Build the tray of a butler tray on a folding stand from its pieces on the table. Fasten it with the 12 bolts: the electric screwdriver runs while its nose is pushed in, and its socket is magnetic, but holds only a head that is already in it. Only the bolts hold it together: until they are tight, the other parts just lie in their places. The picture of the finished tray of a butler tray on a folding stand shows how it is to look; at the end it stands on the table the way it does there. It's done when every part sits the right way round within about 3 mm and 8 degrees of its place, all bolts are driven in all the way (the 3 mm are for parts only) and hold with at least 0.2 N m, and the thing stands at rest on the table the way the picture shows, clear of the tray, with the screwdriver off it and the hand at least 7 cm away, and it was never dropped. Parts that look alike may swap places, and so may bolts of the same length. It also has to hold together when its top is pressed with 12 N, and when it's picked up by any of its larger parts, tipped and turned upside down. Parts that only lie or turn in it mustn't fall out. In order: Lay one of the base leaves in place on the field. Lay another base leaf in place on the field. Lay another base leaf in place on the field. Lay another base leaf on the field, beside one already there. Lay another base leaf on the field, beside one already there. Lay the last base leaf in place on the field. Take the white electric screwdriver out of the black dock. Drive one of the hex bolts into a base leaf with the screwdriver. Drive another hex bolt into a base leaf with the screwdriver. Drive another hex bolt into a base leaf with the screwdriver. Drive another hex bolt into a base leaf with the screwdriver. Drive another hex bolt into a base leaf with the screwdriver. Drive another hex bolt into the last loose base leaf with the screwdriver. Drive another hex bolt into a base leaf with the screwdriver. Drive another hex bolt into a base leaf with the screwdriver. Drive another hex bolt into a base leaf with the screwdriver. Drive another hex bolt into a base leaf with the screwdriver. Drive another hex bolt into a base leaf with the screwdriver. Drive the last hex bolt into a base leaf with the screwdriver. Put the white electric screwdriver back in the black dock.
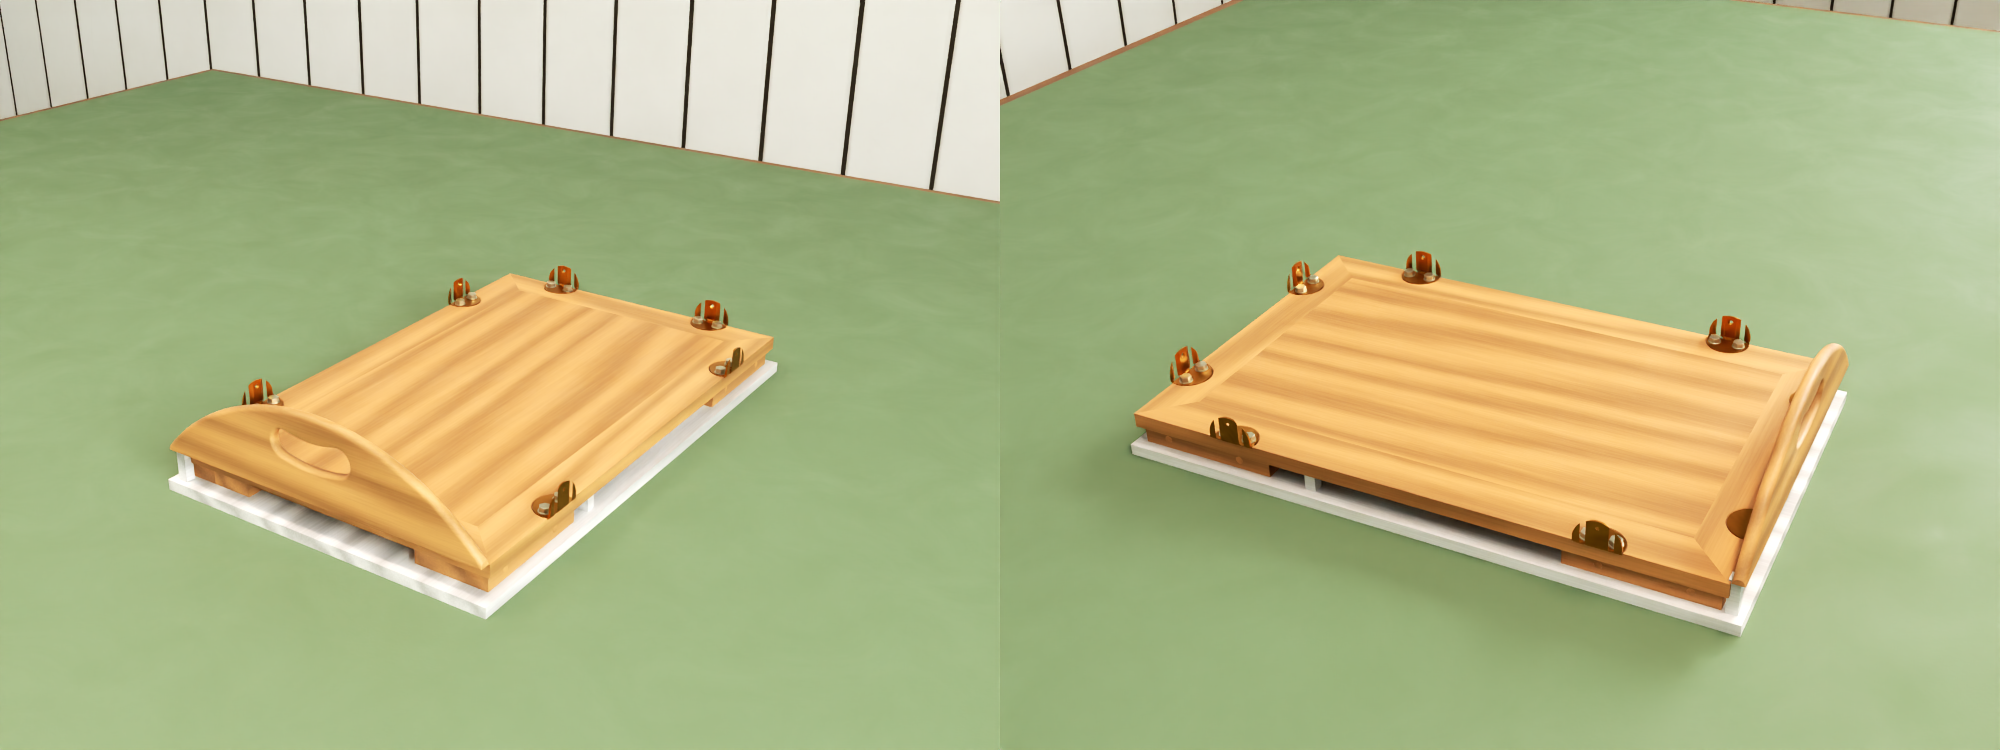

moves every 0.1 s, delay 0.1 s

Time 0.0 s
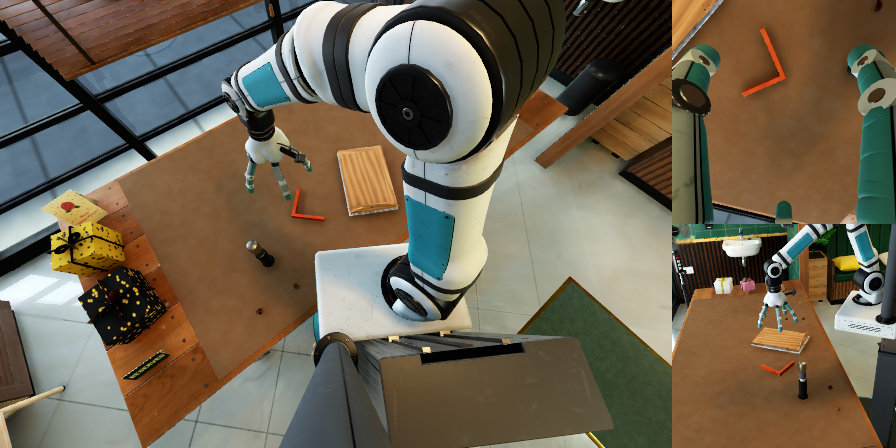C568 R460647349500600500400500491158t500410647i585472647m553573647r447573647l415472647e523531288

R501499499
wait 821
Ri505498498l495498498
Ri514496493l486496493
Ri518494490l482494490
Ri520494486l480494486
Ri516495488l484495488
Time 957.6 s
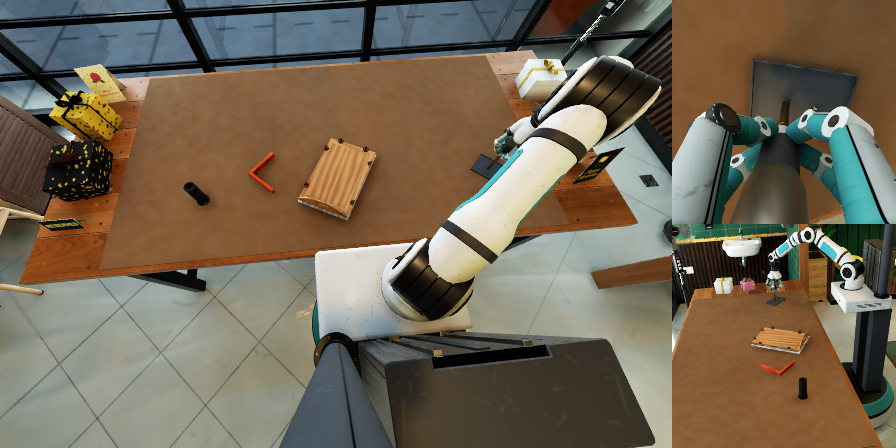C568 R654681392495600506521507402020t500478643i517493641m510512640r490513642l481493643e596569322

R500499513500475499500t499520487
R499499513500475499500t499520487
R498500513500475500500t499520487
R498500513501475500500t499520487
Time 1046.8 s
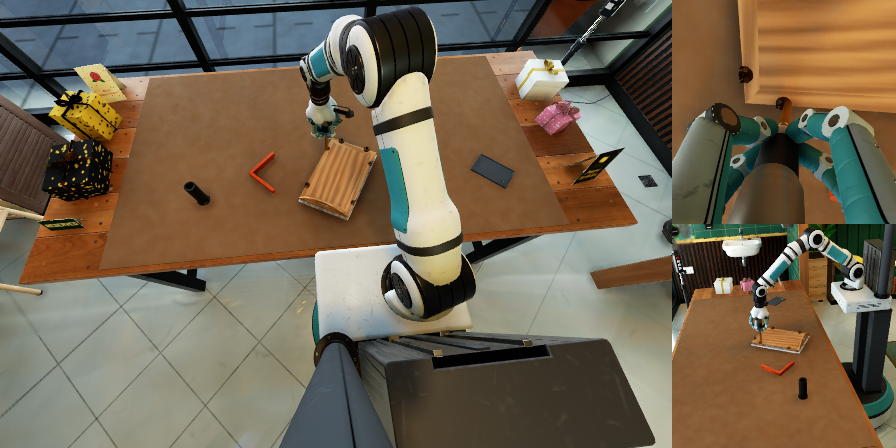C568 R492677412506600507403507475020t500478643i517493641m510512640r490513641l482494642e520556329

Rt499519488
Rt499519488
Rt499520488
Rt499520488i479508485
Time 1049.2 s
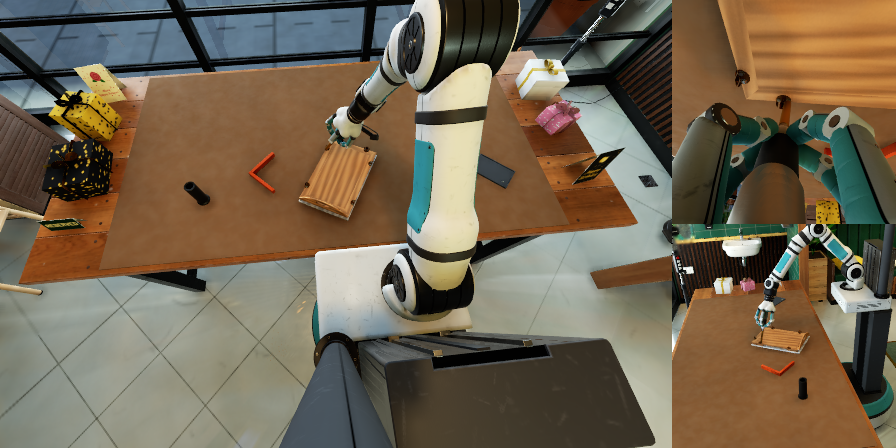C568 R503677407463589526409470473020t500478644i517494641m509512640r489513641l482493642e537545322

R505487498t499520488i478506485m488485487
R503493498t499520488
Rt499520488r511482486l526505482
Rt499520488
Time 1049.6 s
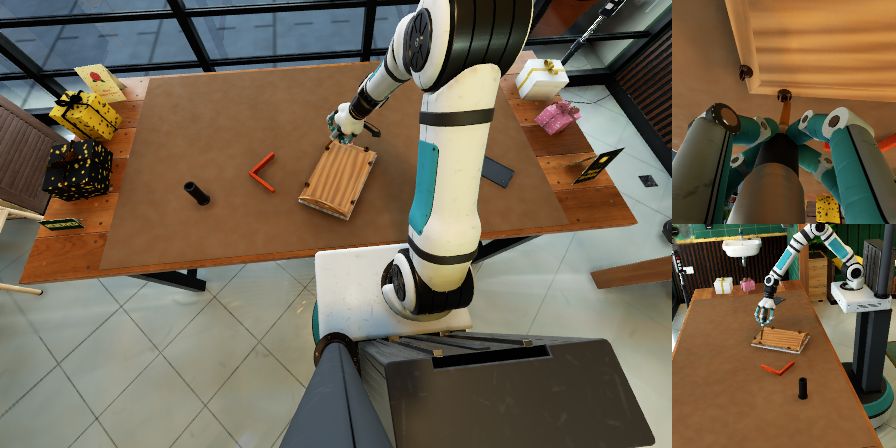C568 R504674407463589526409470473020t500478644i517494641m509512640r489513641l482493642e537544321

Rt499520488m489485487
Rt499520487
Rt499520487
Rt499520487
Rt499520488
Rt499520488
Rt499520487i478505485
Rt499520487
Rt499520487r511482486l526505482
Rt499520487
Rt499520487
Rt499520487
Rt499520487
Rt499520487
Rt499520487
Rt499520487m489484487l526506482
Rt499520487
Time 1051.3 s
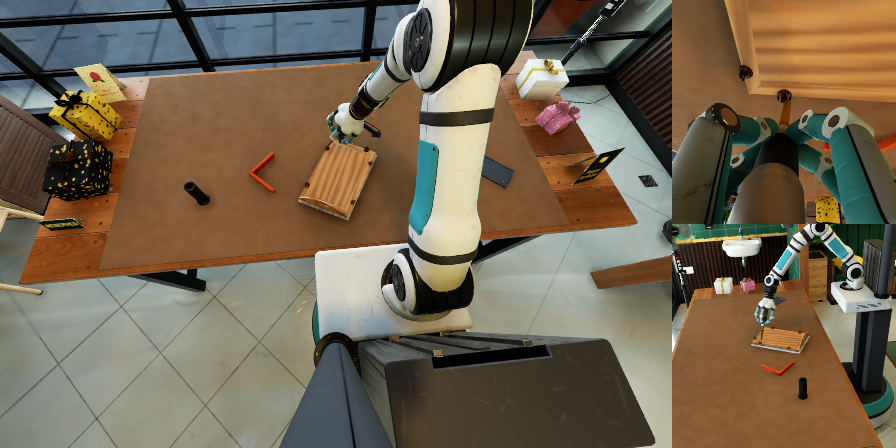C568 R504674407463589526409470473020t500478643i517494641m509512640r489513641l482493642e537544321

Rt499520487
Rt499520487r511482486
Rt499520487
Rt499520487
Rt499520487
Rt499520487
Rt499520487
Rt499520487
Rt499520487
Rt499520487
Rt499520487
Rt499520487i478505485
Rt499520487
Rt499520487
Rt499520487
Rt499520487
Rt499520487
Rt499520487
Rt499520487r512483486
R506495498500502500500t499520487
R514490497499505501500t499520487
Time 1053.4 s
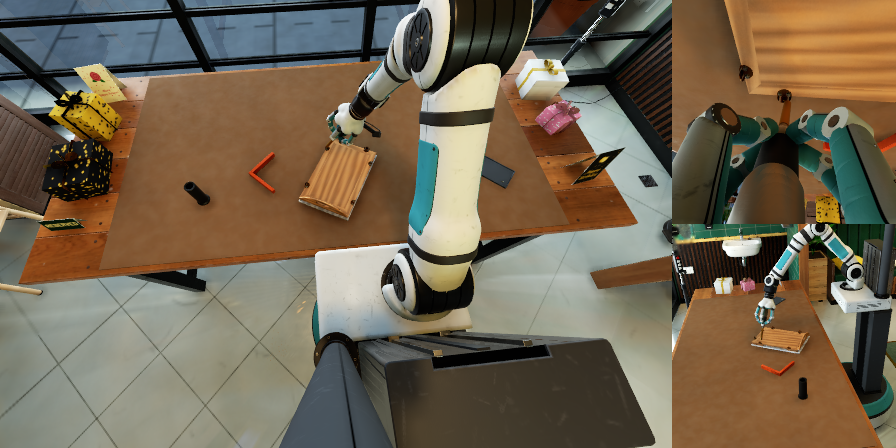C568 R505673406463589526408470474020t500478643i517494641m510512640r490513641l482493642e538544320

R525488494496510502500t499520487
R538491490492516503500t499520487
R547495487489521504500t499520487
R551497487488523504500t499520487
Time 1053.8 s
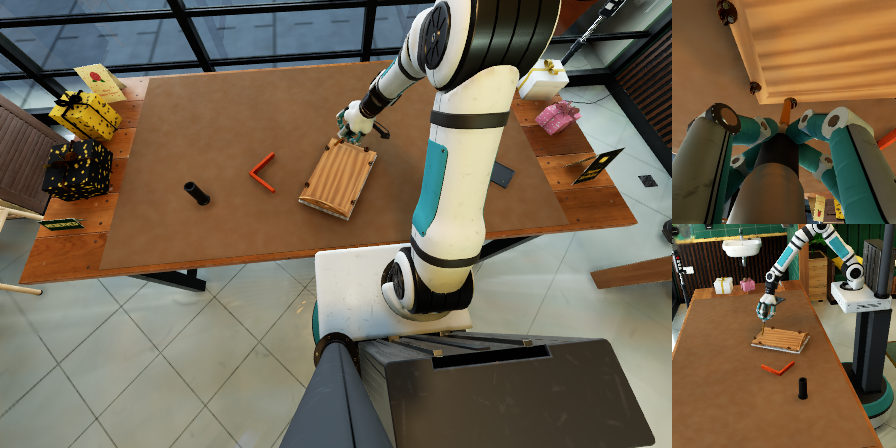C568 R517670403464590525407465494020t500478643i517494641m510512640r490513641l482493642e544540316

R552497488488524503500t499520487
R553496490488525503500t499520487r511482486
R554496492489525503500t499520487
R554496493489524503500t499520487
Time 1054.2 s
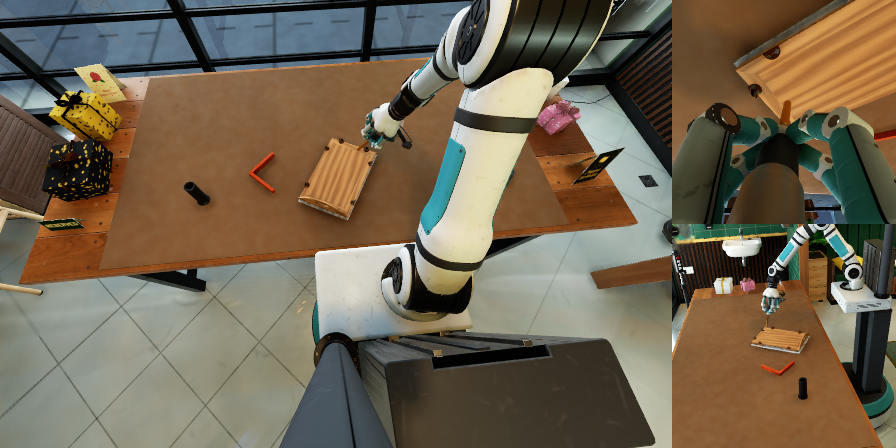C568 R540669399468592521414462534020t500478643i517494641m510512640r490513641l482493642e552539314

R552497493489524503500t499520487
R550498492489525503500t499520487
R548498491489525502500t499520487
R549498490489525502500t499520487
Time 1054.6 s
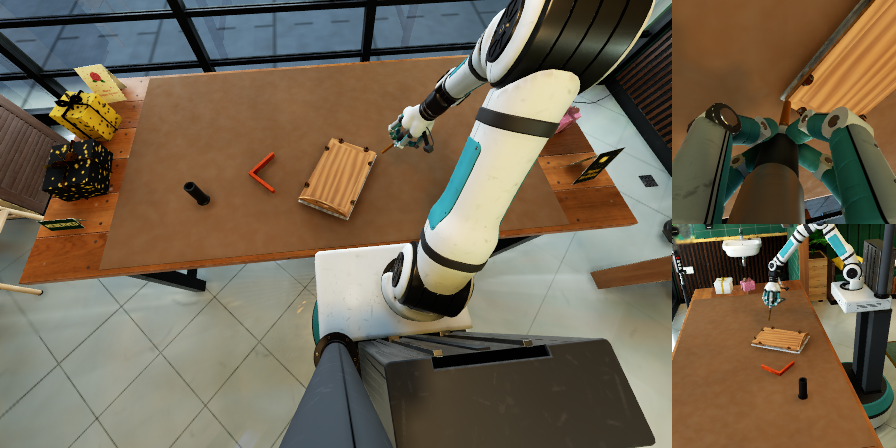C568 R564669395470594517439468572020t500478643i517494641m510512640r490513641l482493642e560540313

R550498490490524501500t499520487
R551497490490524501500t499520487
R550497490491524501500t499520487
R550498490491524500500t499520487
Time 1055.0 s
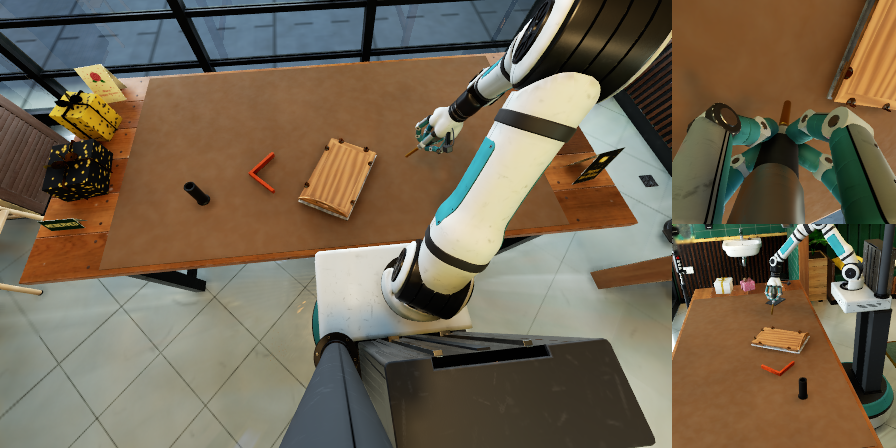C568 R584668391473595514467478592020t500478643i517494641m510512640r490513641l482493642e568542313

R550499490491524500500t499520487
R549499492491524499500t499520487
R548498492491524499500t499520487
R547496491492524499500t499520487
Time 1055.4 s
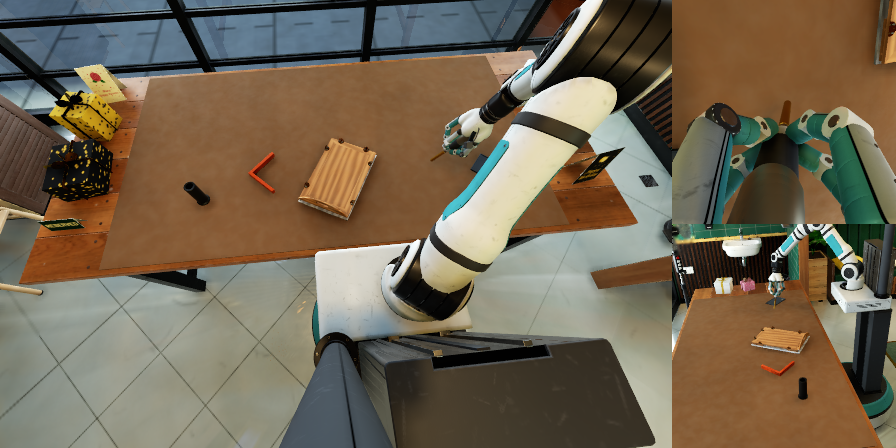C568 R605669387477597510502491600020t500478643i517494641m510512640r490513641l481493642e576546314

R547496490492523498500t499520487
R547498490492523497500t499520487
R546499491492523497500t499520487
R545498492493523497500t499520487
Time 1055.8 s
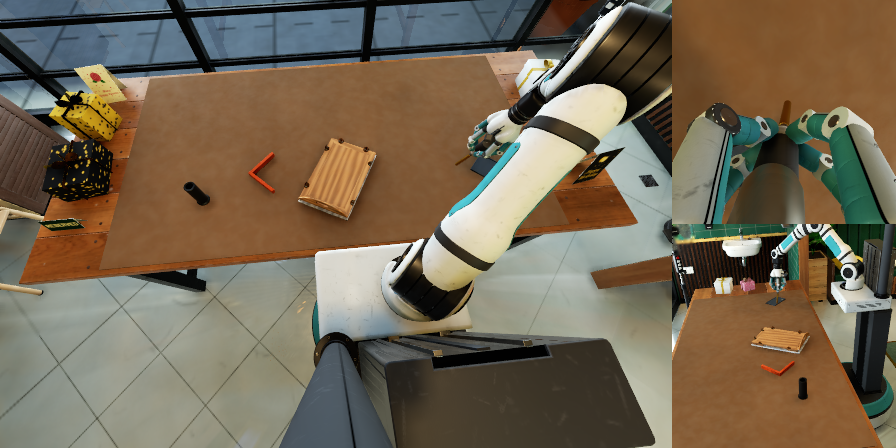C568 R626668383482598505537502593020t500478643i517494641m510512640r490513641l481493642e585551314

R545496492493523496500t499520487l526505482
R546496492493523495500t499520487
R546497493494523495500t499520487
R545499494494523495500t499520487
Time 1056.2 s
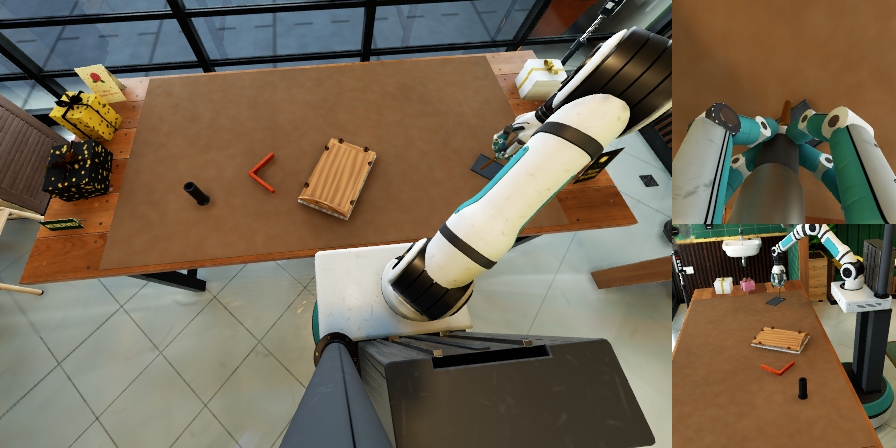C568 R647668380488599499567509574020t500478643i517494641m510512640r490513641l482493642e593558315

R542502494494522494500t499520487
R537505495495520494500t499520487
R529508495496515496500t499520487
R519512496498509498500t499520487
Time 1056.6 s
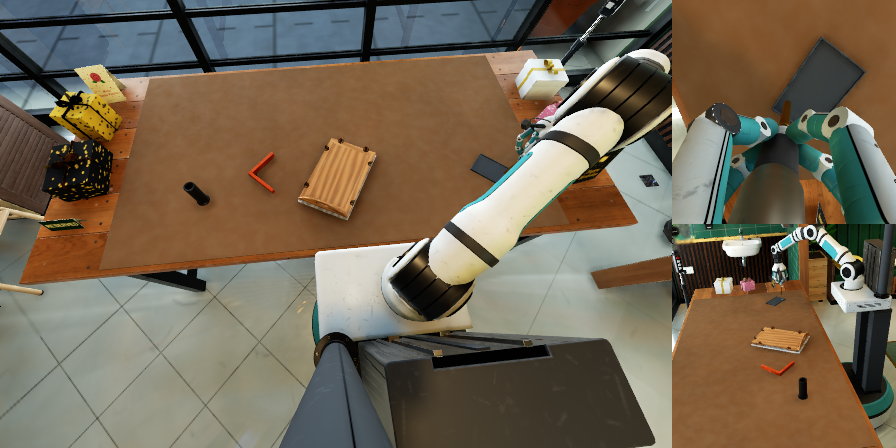C568 R665670377494600494587508548020t500478643i517494641m510512640r490513641l482493642e600568318

R510513498499504499500t499520487
R504511499499502499500t499520487
R500507500t499520487
Rt499520487
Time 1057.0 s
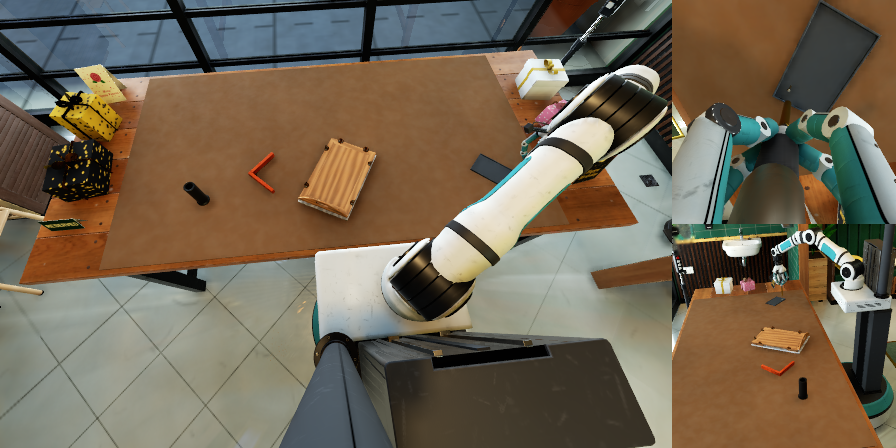C568 R669676377494599492590509542020t500478643i517494641m510512640r490513641l482493642e603573319

Rt499520487
Rt499520487
Rt499520487
Rt499520487
Rt499520487
Rt499520487
Rt499520487
Rt499520487
Rt499520487
Rt499520487
Rt499520487
Rt499521487
Rt499521487
Rt499520487
Rt499520487
Rt499521487
Rt499521487r511483487
Rt499521487
Rt499521487
Rt499521487
Rt499521487
Rt499521487
Rt499521487
Rt499521487
Rt499521487l525505483
Rt499521487
Rt499521487
Rt499521487
Rt499521487
Rt499521487
Rt499521487
Rt499521487
Rt499521487
Rt499521487
Rt499521487
Rt499521487
Rt499521487
R496500499t499521487
R492503500t499521487
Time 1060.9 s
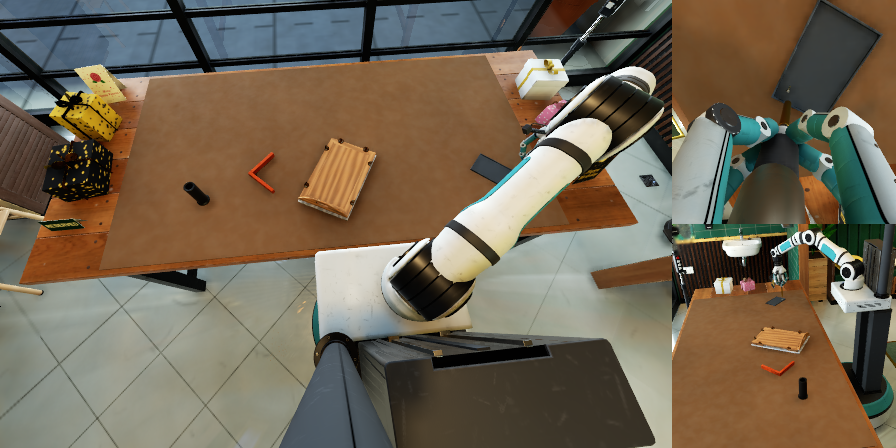C568 R669676377495600492590508542020t500478643i517494641m510512640r490513641l481493642e602573319

R491504501t499521487
R493505501t499521487
R496504500t499521487
R498503499500500501500t499521487
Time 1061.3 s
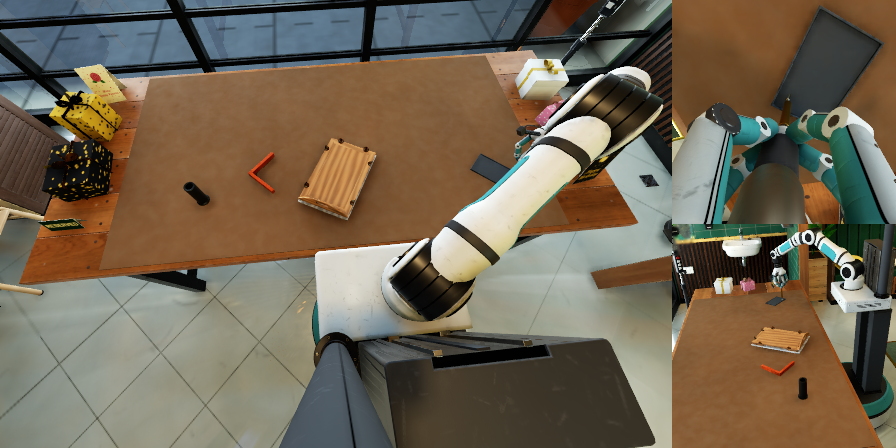C568 R666679378495600492590508542020t500478643i517494641m510512640r490513641l481493642e602573320

R498502499t499521487
R499501499t499521487
R499500499t499521487
Rt499521487
